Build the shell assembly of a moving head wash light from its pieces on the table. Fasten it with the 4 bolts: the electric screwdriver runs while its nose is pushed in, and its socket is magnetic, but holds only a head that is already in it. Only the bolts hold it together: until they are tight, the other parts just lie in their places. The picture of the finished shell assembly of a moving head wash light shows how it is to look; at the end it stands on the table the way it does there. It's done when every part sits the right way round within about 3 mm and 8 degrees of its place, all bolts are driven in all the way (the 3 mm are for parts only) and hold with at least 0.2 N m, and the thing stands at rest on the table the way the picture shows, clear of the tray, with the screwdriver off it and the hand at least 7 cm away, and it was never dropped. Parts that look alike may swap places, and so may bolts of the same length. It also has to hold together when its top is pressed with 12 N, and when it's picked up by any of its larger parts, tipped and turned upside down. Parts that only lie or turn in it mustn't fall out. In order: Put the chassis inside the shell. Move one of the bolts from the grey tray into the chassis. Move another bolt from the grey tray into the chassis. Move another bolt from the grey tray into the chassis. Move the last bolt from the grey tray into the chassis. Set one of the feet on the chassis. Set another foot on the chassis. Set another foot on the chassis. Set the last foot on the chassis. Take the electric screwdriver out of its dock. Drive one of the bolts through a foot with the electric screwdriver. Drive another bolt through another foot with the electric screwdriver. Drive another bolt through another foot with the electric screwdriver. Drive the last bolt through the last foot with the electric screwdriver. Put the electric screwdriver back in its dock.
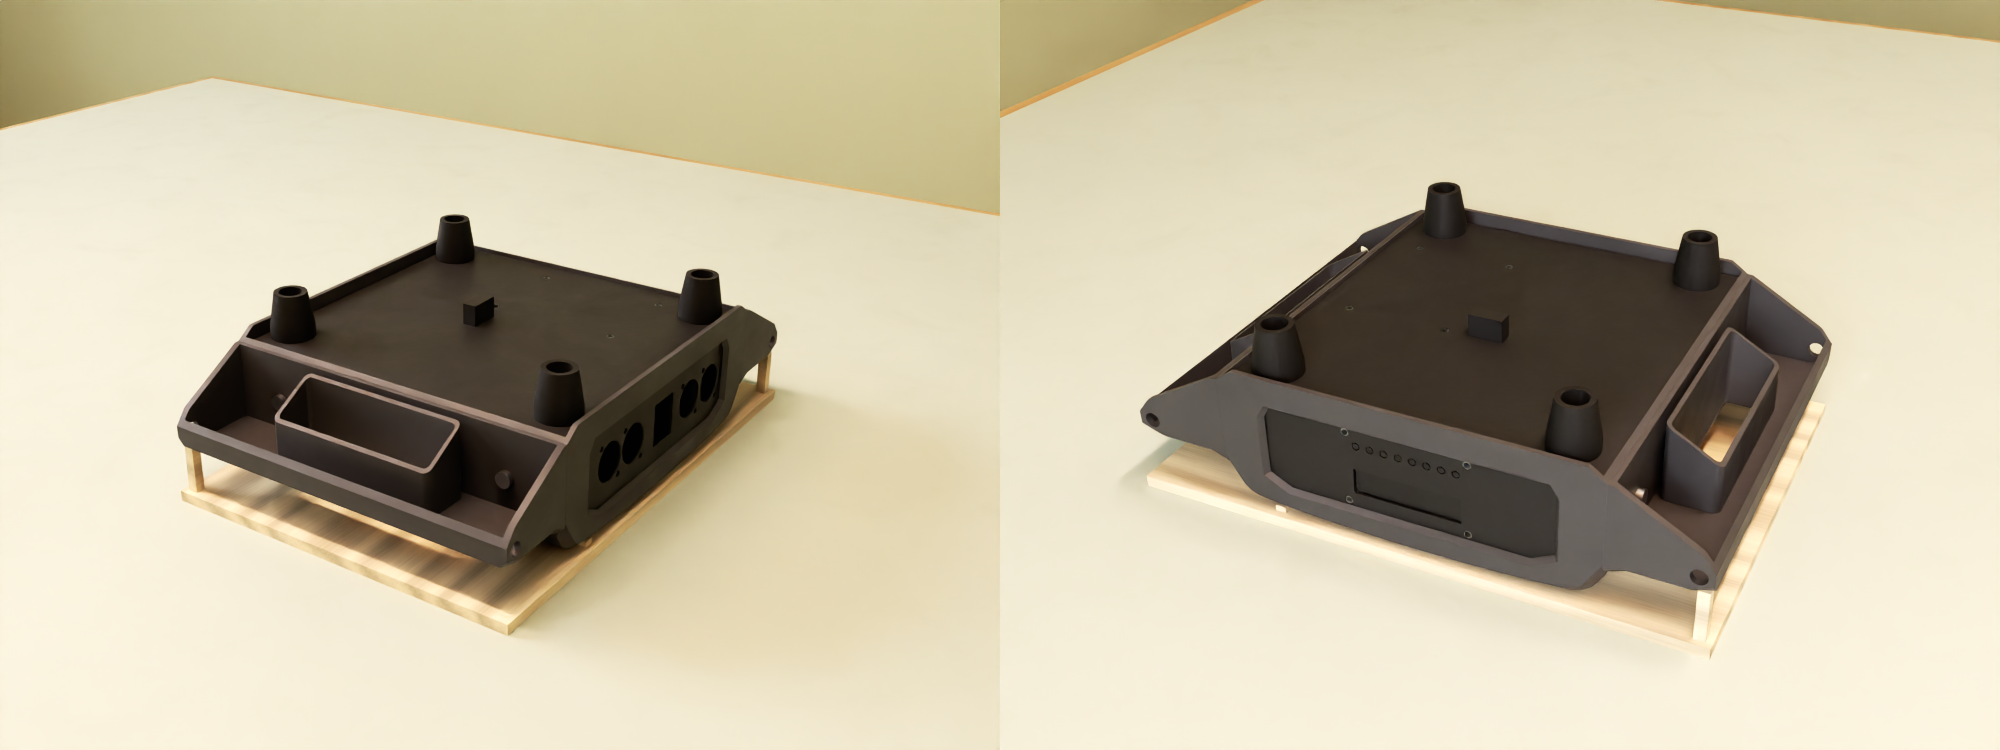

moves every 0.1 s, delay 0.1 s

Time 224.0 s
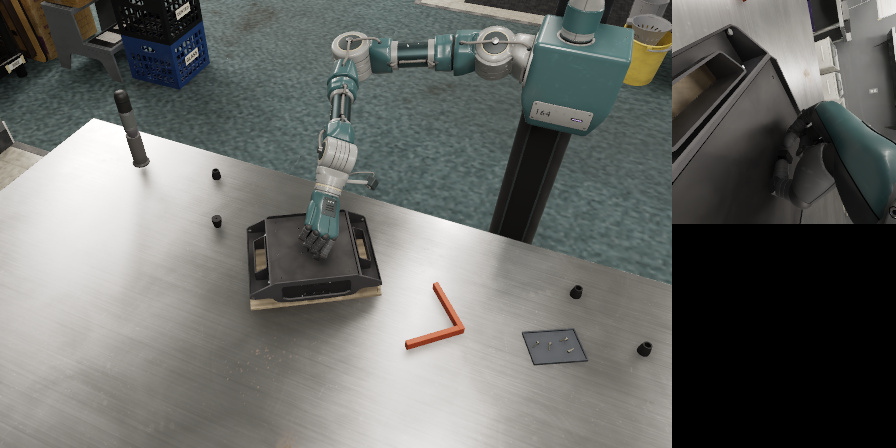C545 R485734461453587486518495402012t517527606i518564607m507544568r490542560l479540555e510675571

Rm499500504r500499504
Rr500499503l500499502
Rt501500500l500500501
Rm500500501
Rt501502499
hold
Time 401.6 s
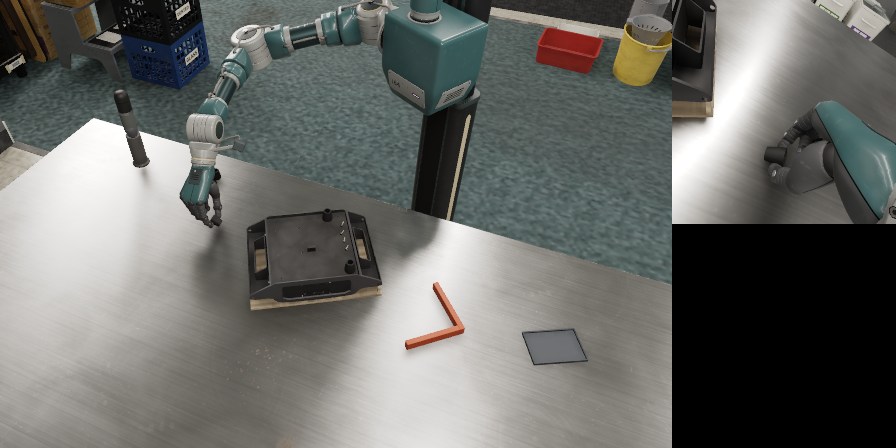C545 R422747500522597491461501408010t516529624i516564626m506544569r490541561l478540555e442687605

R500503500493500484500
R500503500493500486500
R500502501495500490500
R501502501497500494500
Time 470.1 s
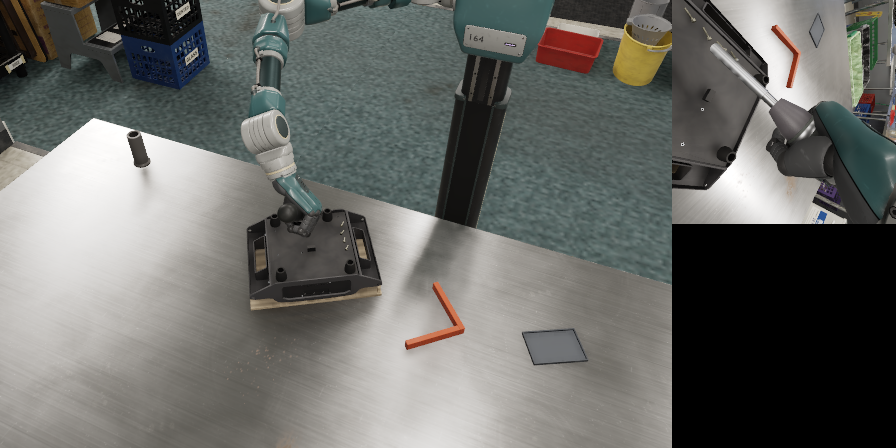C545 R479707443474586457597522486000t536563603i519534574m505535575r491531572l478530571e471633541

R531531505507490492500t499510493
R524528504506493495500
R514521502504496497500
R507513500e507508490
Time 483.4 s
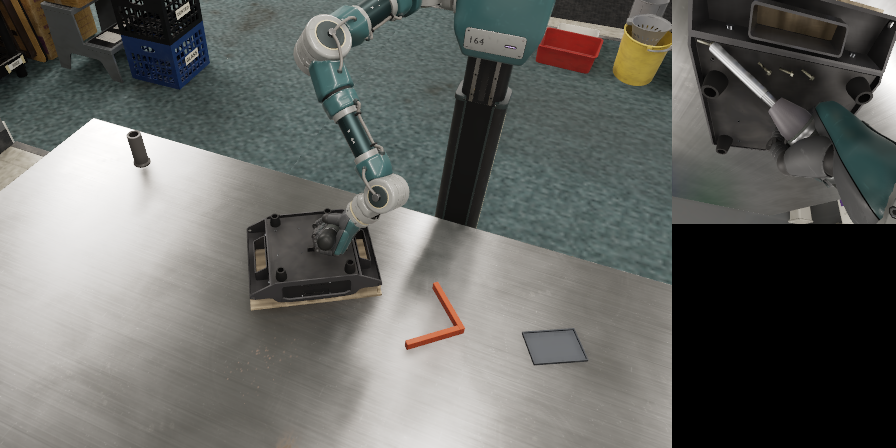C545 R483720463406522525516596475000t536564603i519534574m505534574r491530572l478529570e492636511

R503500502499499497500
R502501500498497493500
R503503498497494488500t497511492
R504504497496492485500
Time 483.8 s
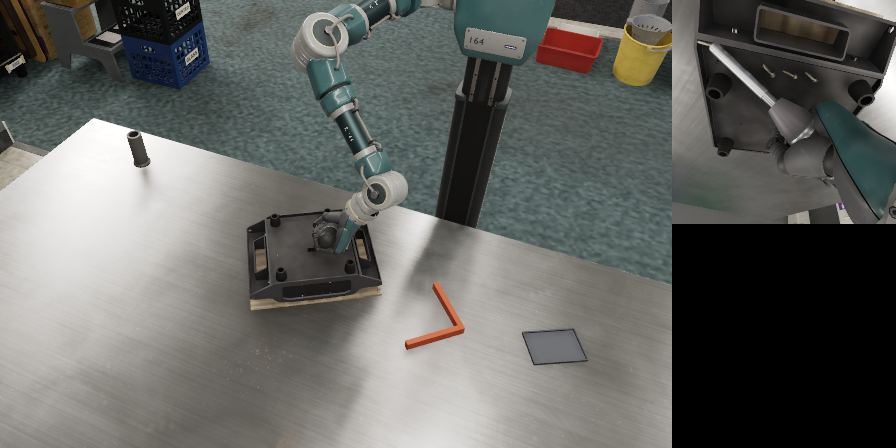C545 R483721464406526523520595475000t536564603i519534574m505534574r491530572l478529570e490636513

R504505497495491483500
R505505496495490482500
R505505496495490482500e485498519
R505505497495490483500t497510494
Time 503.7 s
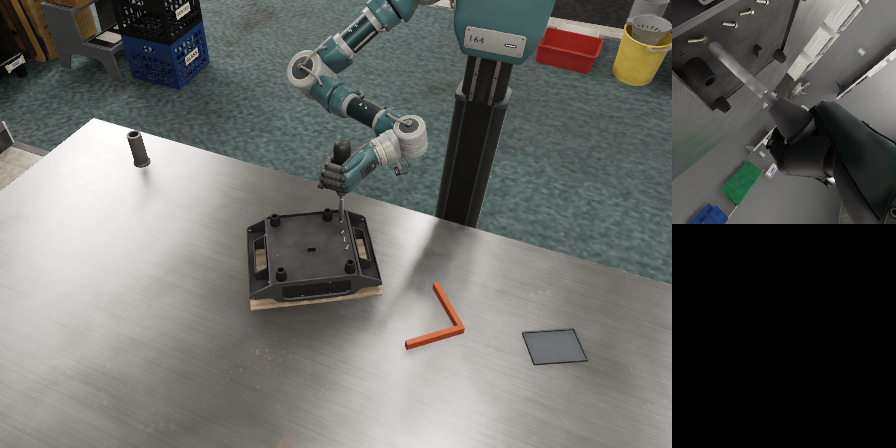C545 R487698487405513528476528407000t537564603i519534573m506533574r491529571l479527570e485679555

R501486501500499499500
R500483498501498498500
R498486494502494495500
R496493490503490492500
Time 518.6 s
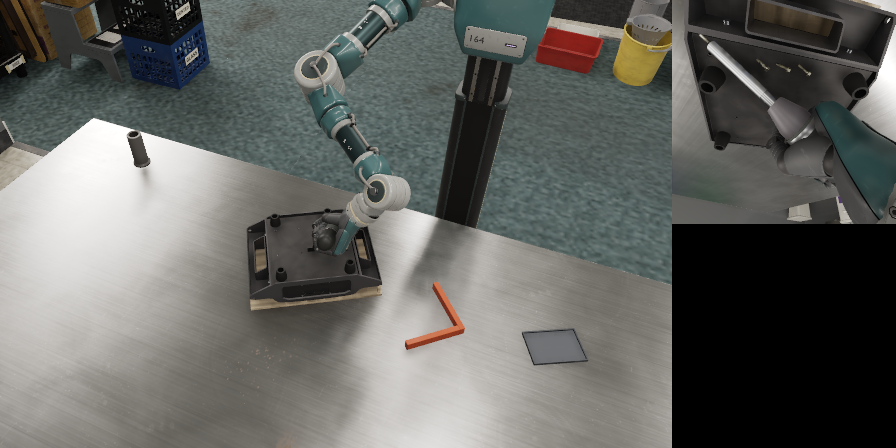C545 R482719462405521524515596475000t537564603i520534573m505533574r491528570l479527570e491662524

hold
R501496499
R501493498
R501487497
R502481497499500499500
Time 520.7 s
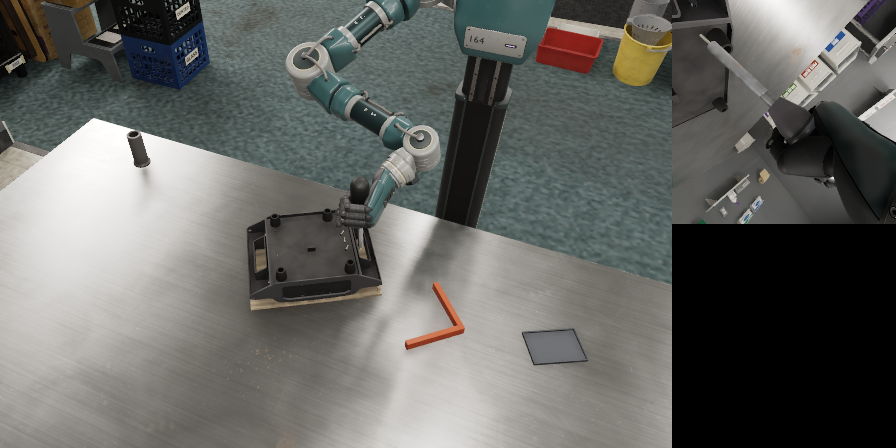C545 R496692449401517500507542409000t537564603i519534573m505533574r491528570l479527570e486660528

R509494497488499502500e502501498
R506496498493499501500
R503497499496500501500
R502498500499500500500
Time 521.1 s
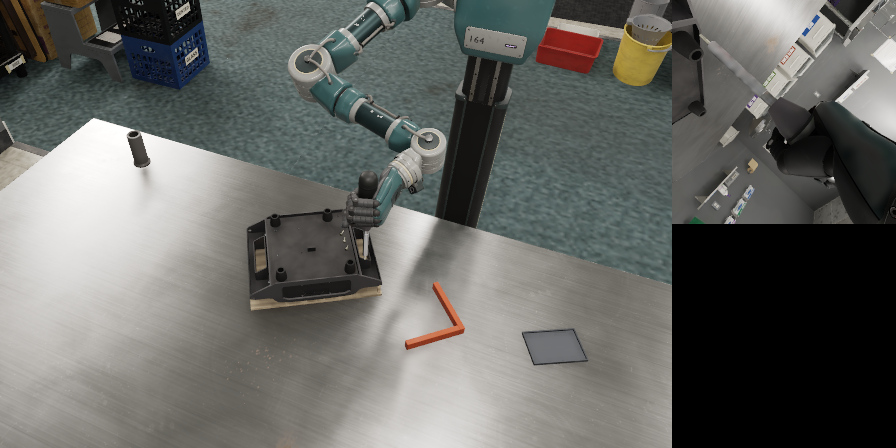C545 R499690447401513496508528404000t537564603i519534573m505533574r491528570l479527570e487661527

Rt497510493
hold
R501499501
hold
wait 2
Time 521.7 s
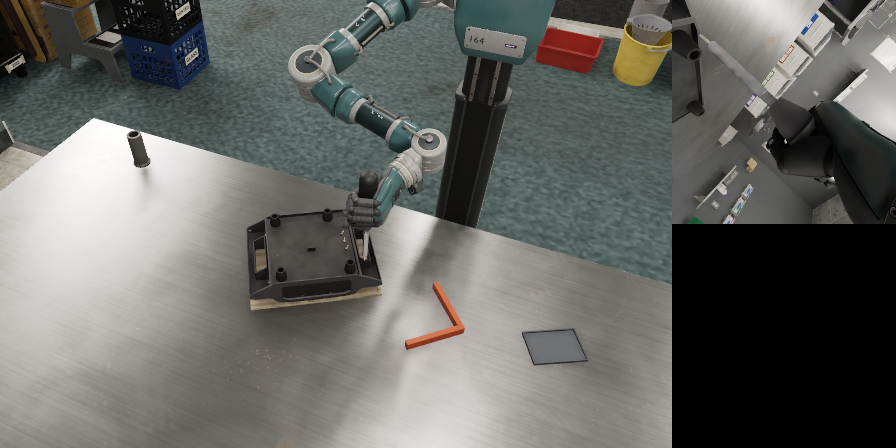C545 R499690447401513496507527404000t537565602i519534573m505533574r491528570l479527570e487661527

Rl499513475
hold
Rt497509494
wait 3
Rt497509495
hold
hold
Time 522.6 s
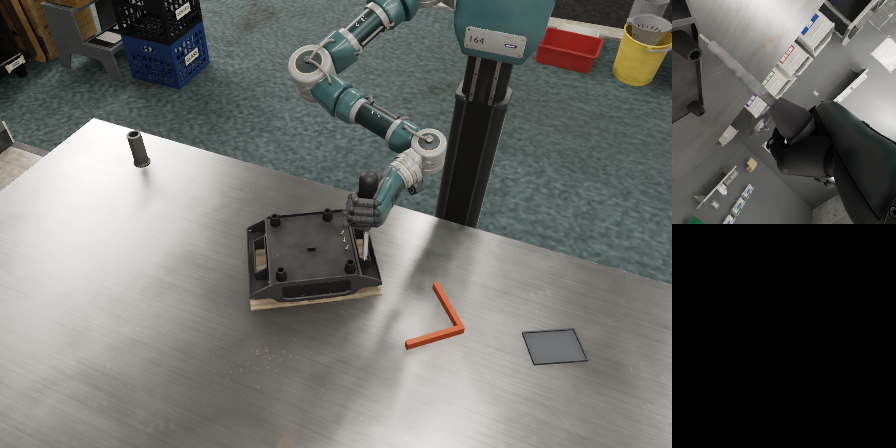C545 R499690447401513496507527404000t537565602i519534573m505533574r491528570l479527570e487661527

hold
hold
hold
hold
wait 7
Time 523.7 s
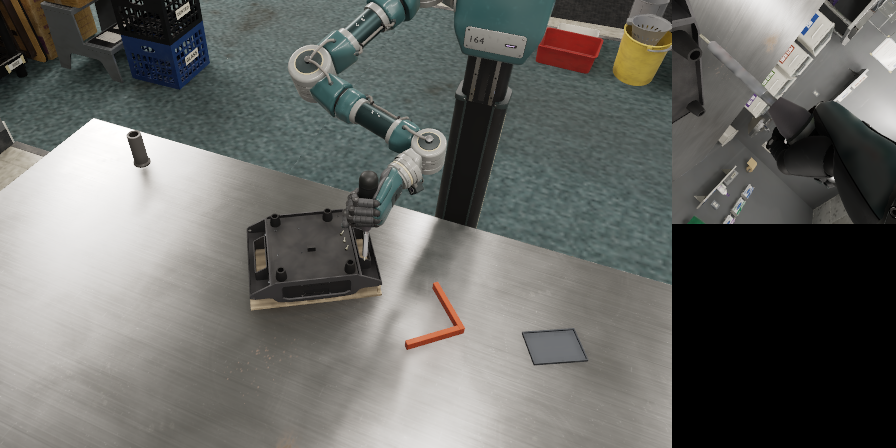C545 R499690447401513496507527404000t537565602i519534573m505533574r491528570l479527570e487661527

Rl498513476
hold
hold
Rt498509494
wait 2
R498499501
R493499501
R487499500
R483499500
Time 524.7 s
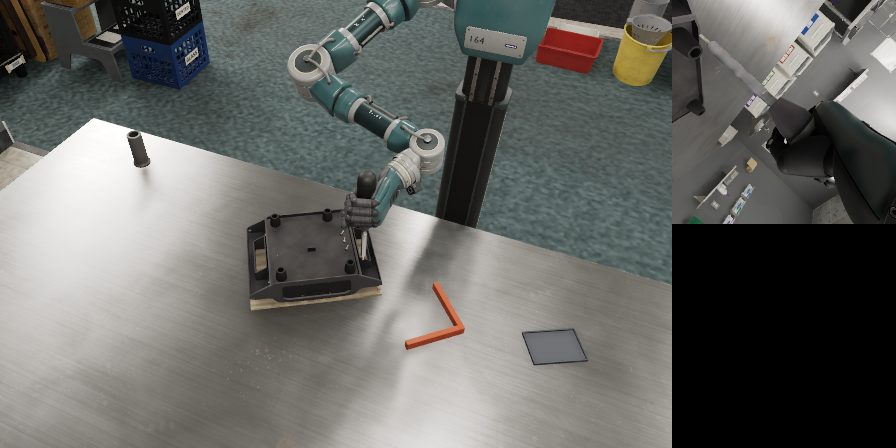C545 R497690447401513496507527404000t537565602i519534573m505533574r491528570l479527570e486661528

R487503500
R493507501
R499509500t497509495
R501507500l499513475
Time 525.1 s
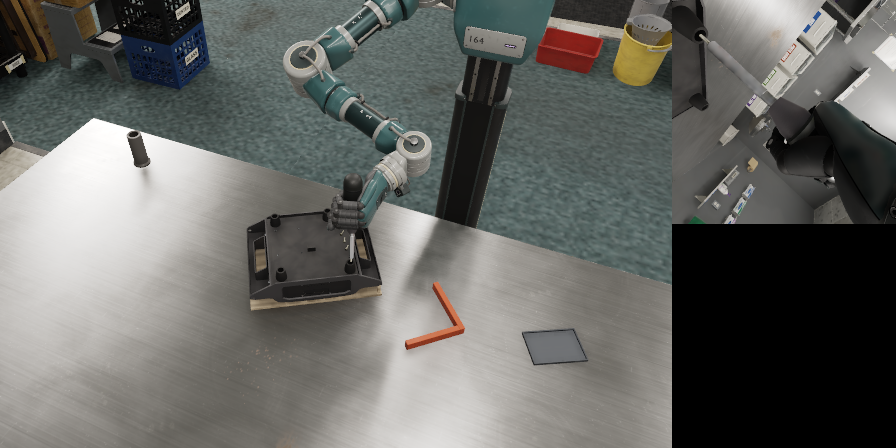C545 R491692447401513496507527404000t537565602i519534573m505533574r491528570l479527570e484661531

R502504501
hold
hold
Rt497510494
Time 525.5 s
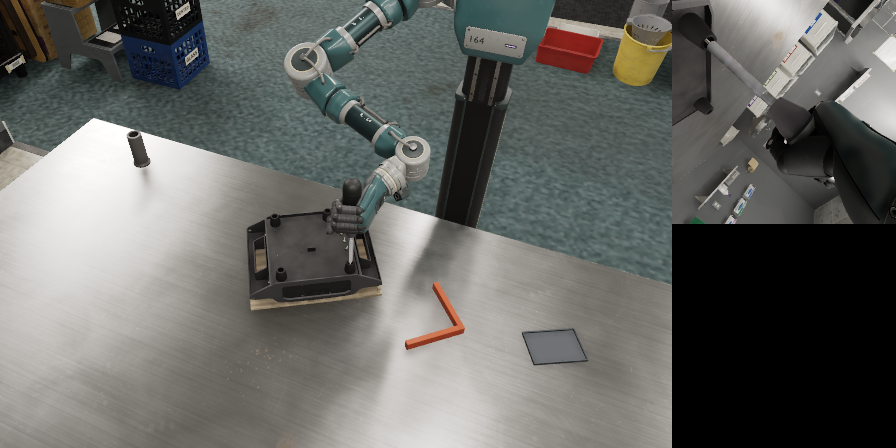C545 R491694447401513496507527404000t537564603i519534573m505533574r491528570l479527570e484662531

hold
hold
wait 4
Rl498513475
Rt497510493
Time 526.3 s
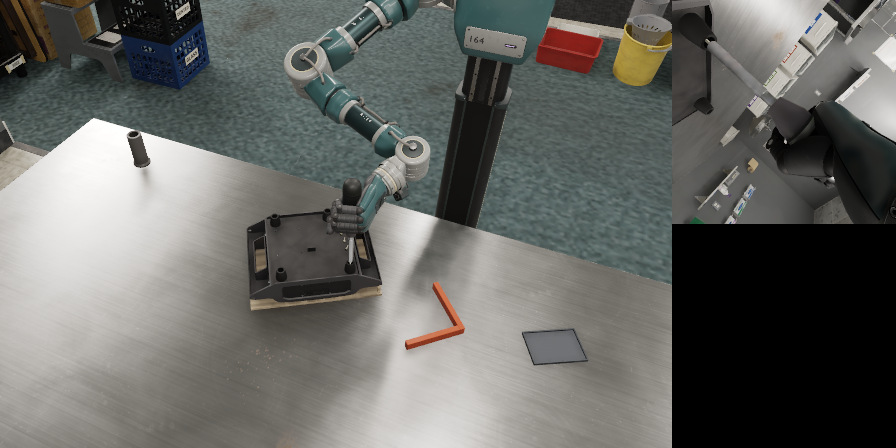C545 R491694447401513496507527404000t537564603i519534573m505533574r491528570l479527570e484662531

hold
hold
Rr498512480
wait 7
R501499500
R501500500
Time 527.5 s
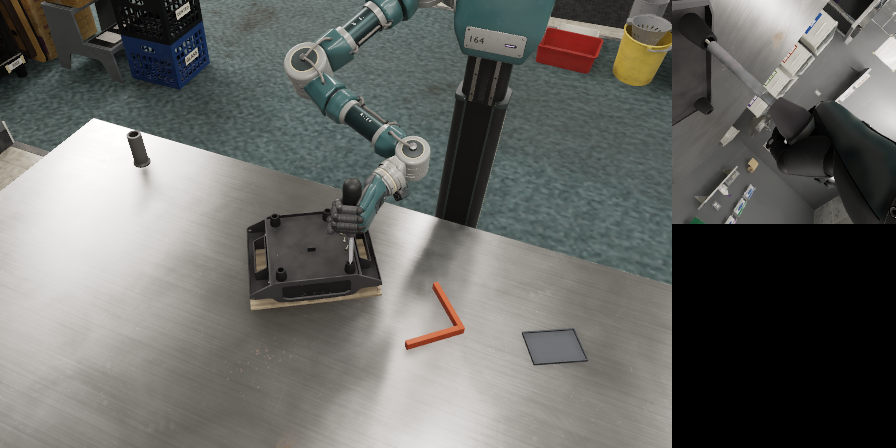C545 R491694447401513496507527404000t537565602i519534573m505533574r491527570l479527570e484662531

R501501500
R502501501
R502501501t496509494
R502501501i500508480
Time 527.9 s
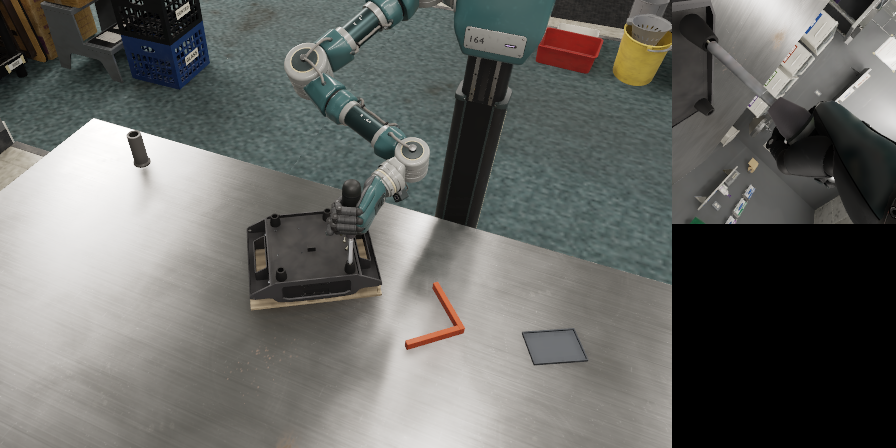C545 R491695447401513496507527404000t537565602i519534573m505533574r491527570l479527570e485662531

R501501500
R501501501t497509495
R502501501
R502501501r498513481
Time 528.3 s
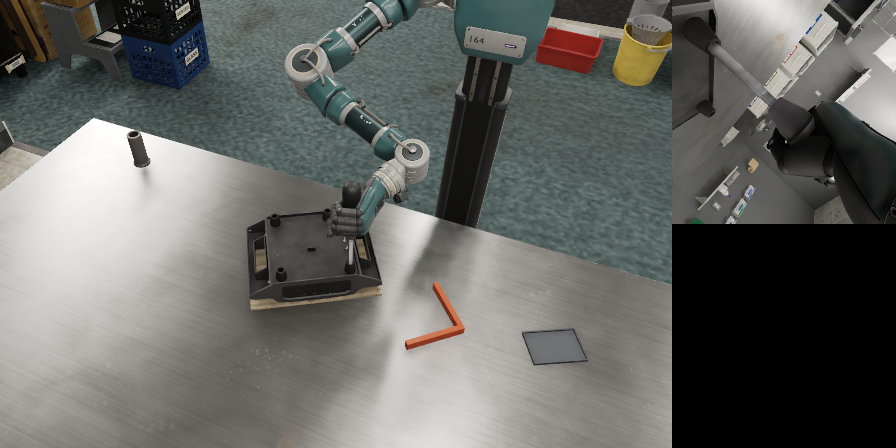C545 R491696447401513496507527404000t536565602i519534573m505533574r491527570l479527570e485662531

R502501501i501508480l499513475
R501501501m501508477
hold
R501500501
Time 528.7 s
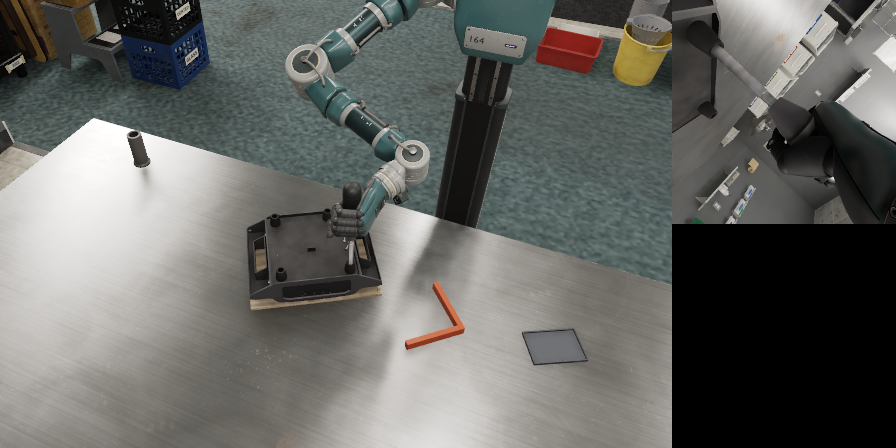C545 R491697447401513496507527404000t536565603i519534573m505533574r491528570l479527570e485663531

R502500501
R502500500
R501499499
R500498499
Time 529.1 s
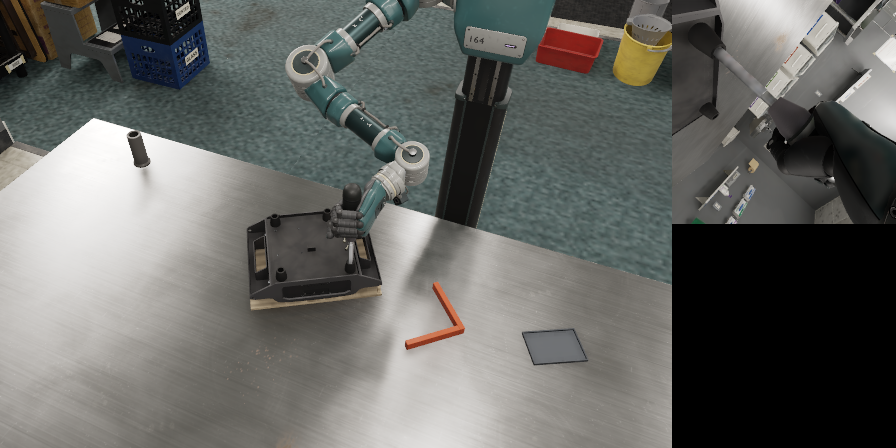C545 R491698447401513496507527404000t536565603i519534573m506533574r491528570l479527570e485663531

R499498499i502508480m500508477
hold
R501499500r499513481
R502499500t498509494
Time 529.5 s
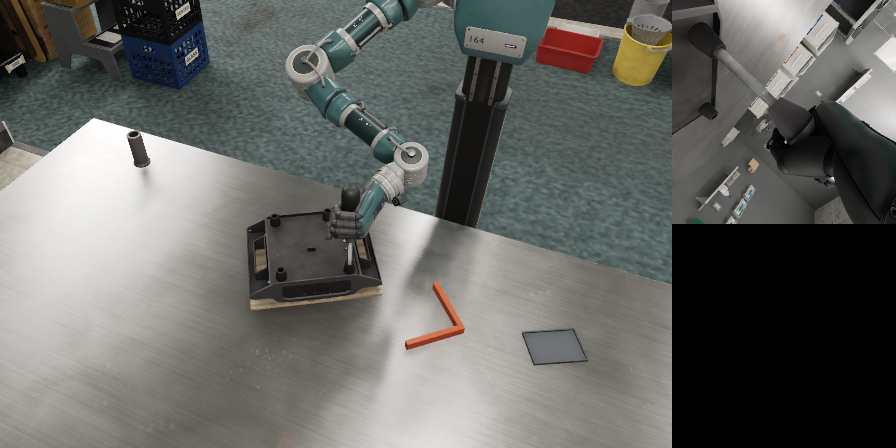C545 R490698446401513496507527404000t536565603i519534573m505533574r491528570l479527570e485663531

hold
R501500500
hold
R501501501
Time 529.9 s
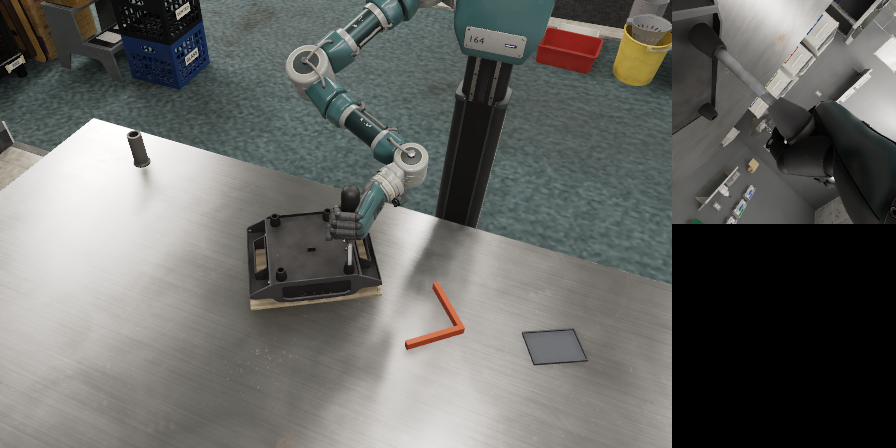C545 R490698446401513496507527404000t537565602i520534573m505533574r492528570l479527570e485663531

R502501502
R502502502
hold
hold
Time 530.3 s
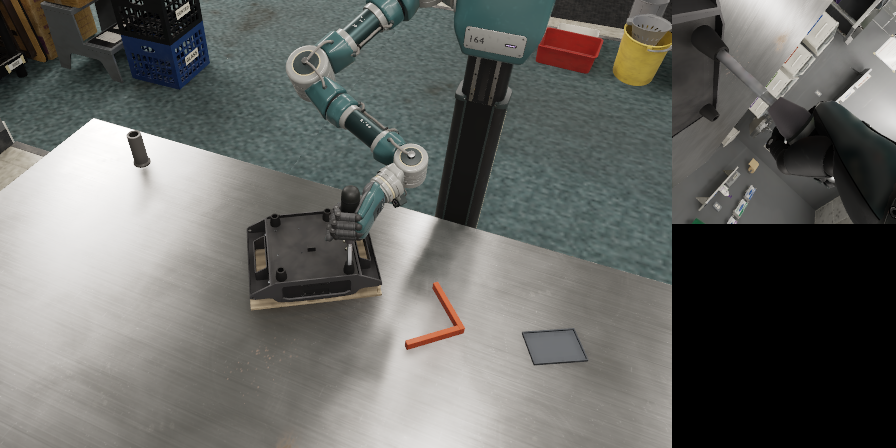C545 R490698446401513496507527404000t537565602i520534573m505533574r492528570l479527570e485664531

R501501501500500500500i501508480
Rr498512481
hold
R502500500500500500500
hold
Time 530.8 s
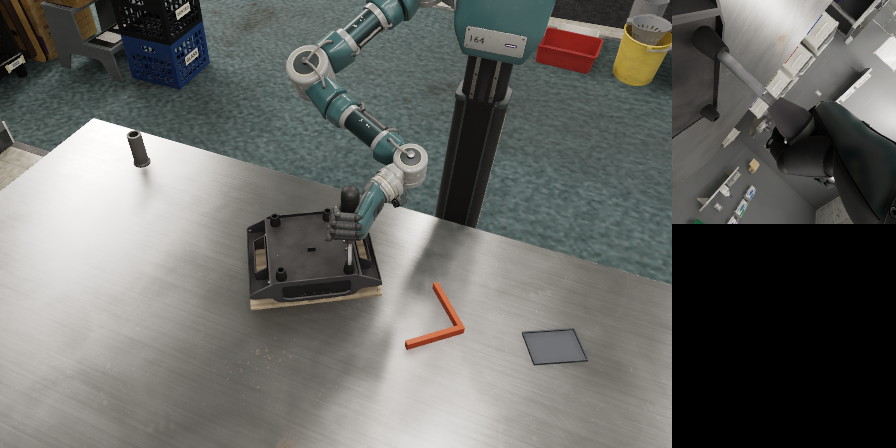C545 R490699446401514496507527404000t537565602i519534573m505533574r491528570l479527570e485664532

Rl498513475
hold
hold
hold
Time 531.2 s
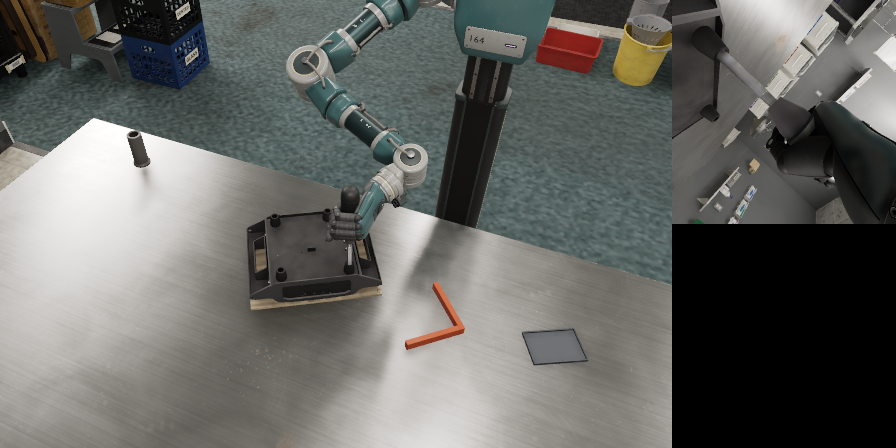C545 R490699446401514496507527404000t537565602i519534573m505533574r491528570l479527570e485664532

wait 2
R502501500
R501502500
R501502501
R501503501
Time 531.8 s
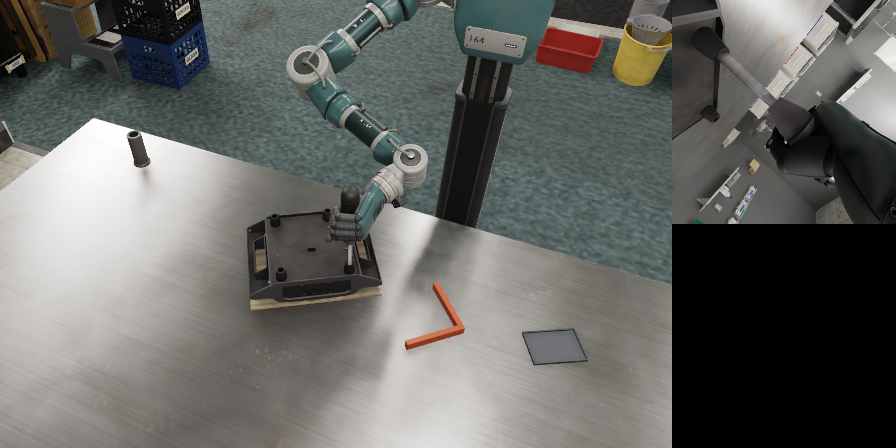C545 R490699446401514496507527404000t537565602i519534573m505533574r491528570l479527570e485664531

R501503500t497509495
hold
R500502501
R500502500
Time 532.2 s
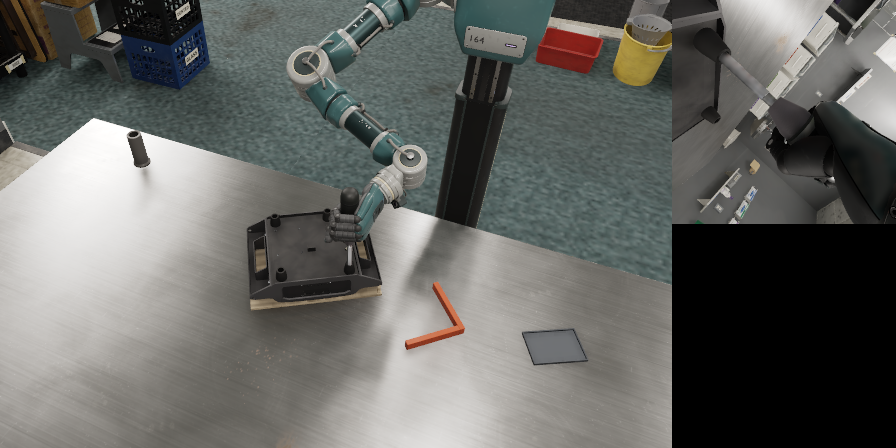C545 R490699446401514496508527404000t537564603i519534573m505533574r491528570l479527570e486664532

Re500498498
hold
R502502500
R502502501t496510494
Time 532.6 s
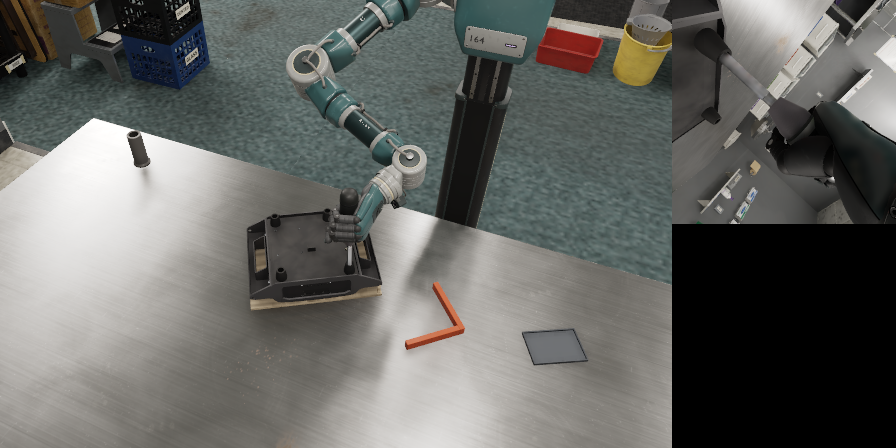C545 R490700446401515496508527404000t537564603i519534573m505533574r491528570l479527570e485663531

R503501502
hold
R502502503l499513475
R501502502t497510493
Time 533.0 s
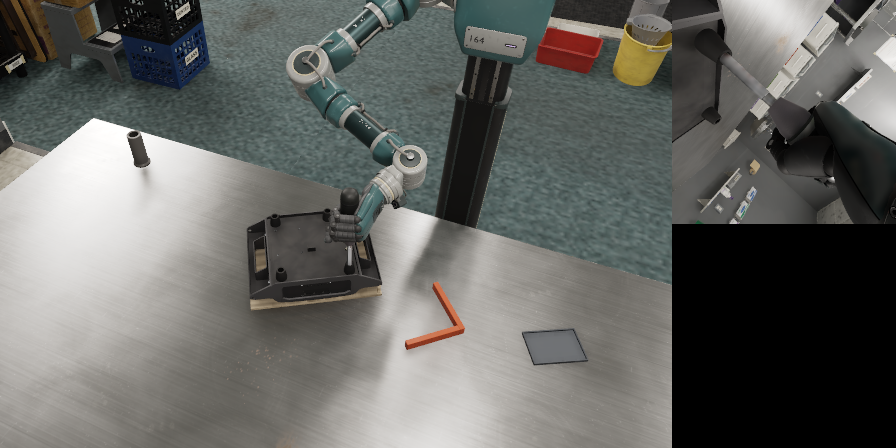C545 R490700446401514496508527404000t536564603i519534573m505533574r491528570l479527570e485663531

R500502501
hold
R501502500
hold
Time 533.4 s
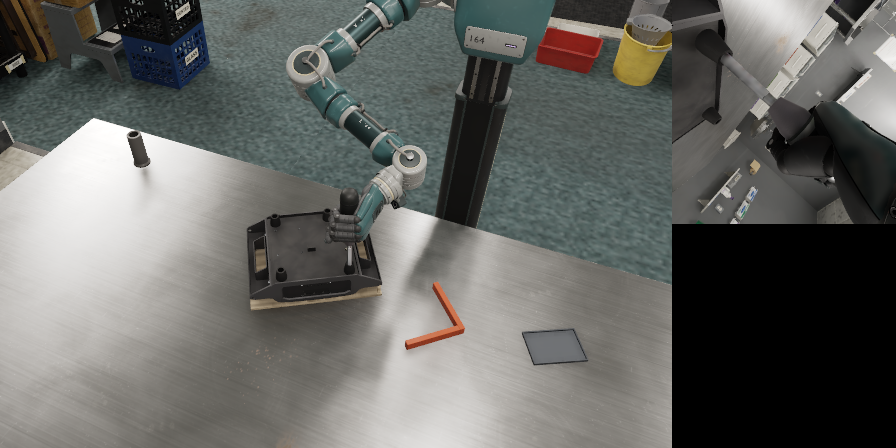C545 R490700446401515496508527404000t536565602i519534573m505533574r491528570l479527570e485664531

hold
hold
R501502501
hold
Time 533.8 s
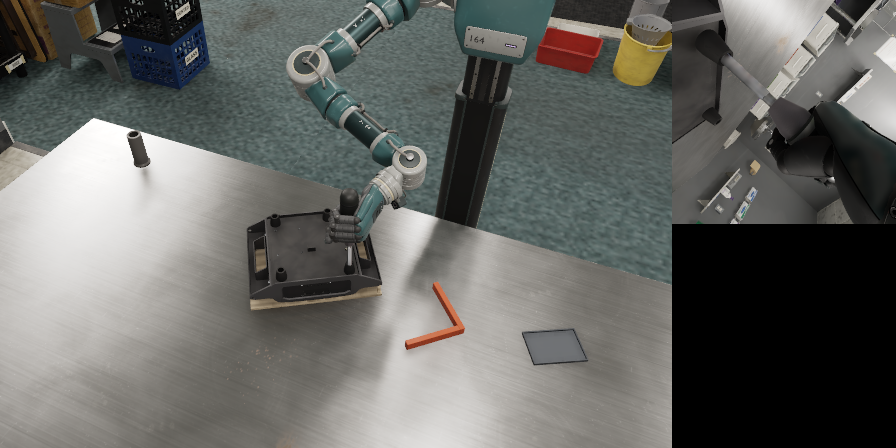C545 R490700446401515496508527404000t536565602i519534573m505533574r491528570l479527570e485664531

hold
R502502501
hold
hold
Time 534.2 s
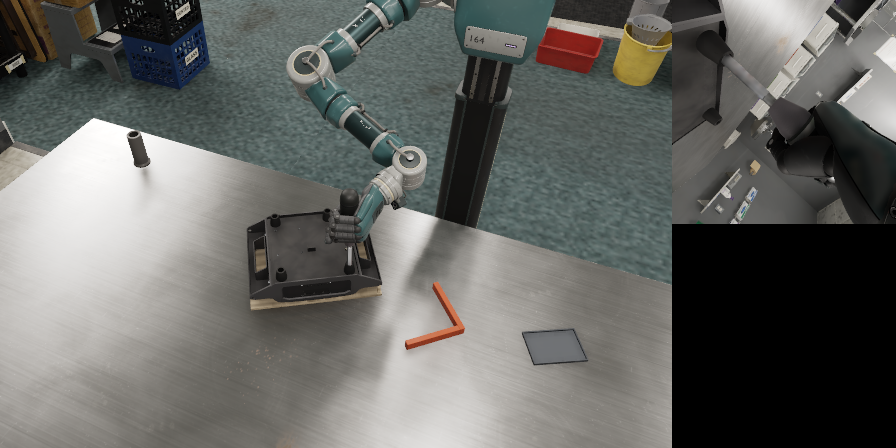C545 R490700446401514496508527404000t536565602i519534573m505533574r491528570l479527570e485664531

hold
R501502501
hold
Rt498509495
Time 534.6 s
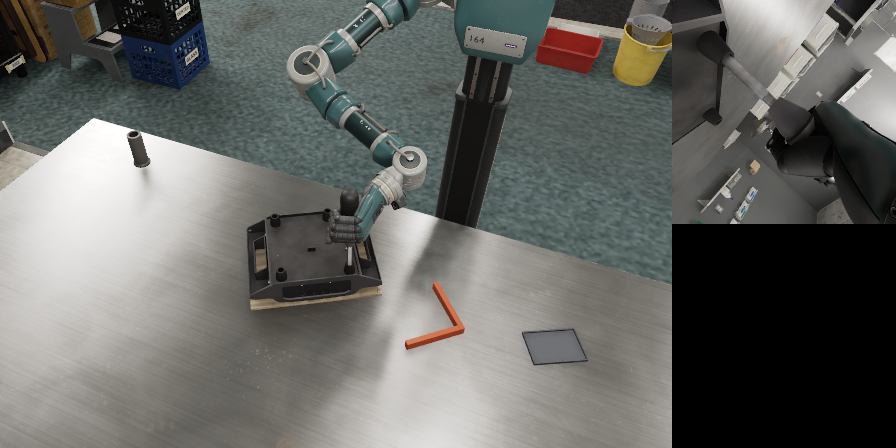C545 R490701446401514496508527404000t536565602i519534573m505533574r491528570l479527570e486664531

R501502501
hold
R501502502
Rm501508477
